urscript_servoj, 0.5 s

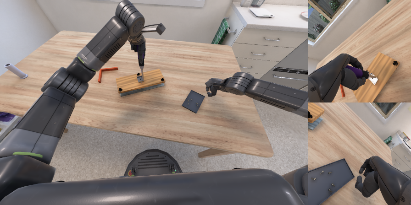R joints 77 75 -89 116 44 -55 63, 471 -353 57, 0 1 -100, 99 -12 0, 1, tips 17 36 106, 18 59 108, 7 44 74, -10 40 66, -21 39 60. L joints 81 11 -56 78 42 -95 43, 604 30 212, -7 6 -100, -99 10 8, 23, tips 16 -27 124, 23 -63 125, 7 -65 124, -10 -43 57, -22 -42 51. Torso joints 242. Base. Head -3 53. Camera 109 -7 556, 53 -3 -85, -6 -100 0
servoj([1.3384, 1.3146, -1.5608, 2.0239, 0.7753, -0.9667, 1.1070]) # right
rq_move(253) # right
set_thumb([0.017, 0.036, 0.106]) # right
set_index([0.018, 0.059, 0.108]) # right
set_middle([0.007, 0.044, 0.074]) # right
set_ring([-0.010, 0.040, 0.066]) # right
set_little([-0.021, 0.039, 0.060]) # right
servoj([1.4114, 0.1960, -0.9826, 1.3692, 0.7262, -1.6650, 0.7582]) # left
rq_move(195) # left
set_thumb([0.016, -0.027, 0.124]) # left
set_index([0.023, -0.063, 0.125]) # left
set_middle([0.007, -0.065, 0.124]) # left
set_ring([-0.010, -0.043, 0.057]) # left
set_little([-0.022, -0.042, 0.051]) # left
set_torso([0.242])
set_base([0.000, 0.000, 0.0000])
set_head([-0.0590, 0.9224])

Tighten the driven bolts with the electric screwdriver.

set_thumb([0.017, 0.035, 0.106]) # right
set_middle([0.006, 0.044, 0.074]) # right
servoj([1.4037, 0.1971, -0.9842, 1.3718, 0.7222, -1.6596, 0.7597]) # left
rq_move(234) # left
set_thumb([0.017, -0.050, 0.117]) # left
set_index([0.022, -0.054, 0.121]) # left
set_middle([0.006, -0.056, 0.121]) # left
set_ring([-0.010, -0.042, 0.056]) # left
set_little([-0.021, -0.041, 0.051]) # left
set_base([0.000, 0.000, -0.0001])
